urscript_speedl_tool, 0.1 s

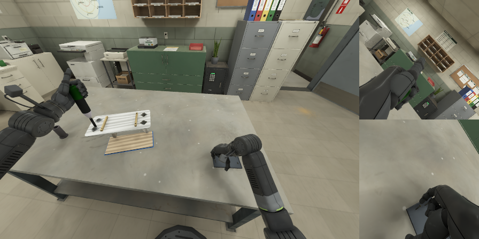R 203 571 322, 11 98 -17, -50 20 84, 48, tips 15 4 123, 15 89 124, 6 44 75, -10 40 66, -21 39 59. L -377 213 477, 76 -5 65, 65 14 -75, 0, tips 65 -95 80, 22 -41 77, 5 -39 77, -11 -36 75, -29 -44 76. Base. Head 7 38. Camera 1377, 0 65 76, 100 1 0

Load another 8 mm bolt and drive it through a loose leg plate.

speedl(in_tool([0.000, 0.007, 0.041, 0.00, 0.00, 0.00]), a=5) # right
rq_move(129) # right
set_thumb([0.000, 0.000, 0.000]) # right
set_index([0.000, 0.000, 0.000]) # right
set_middle([0.000, 0.000, 0.000]) # right
set_ring([0.000, 0.000, 0.000]) # right
set_little([0.000, 0.000, 0.000]) # right
speedl(in_tool([0.000, 0.000, 0.000, 0.00, 0.00, 0.00]), a=5) # left
rq_move(254) # left
set_thumb([0.000, 0.000, 0.000]) # left
set_index([0.000, 0.000, 0.000]) # left
set_middle([0.000, 0.000, 0.000]) # left
set_ring([0.000, 0.000, 0.000]) # left
set_little([0.000, 0.000, 0.000]) # left
set_base([0.000, 0.000, 0.00])
set_head([0.00, 0.00])
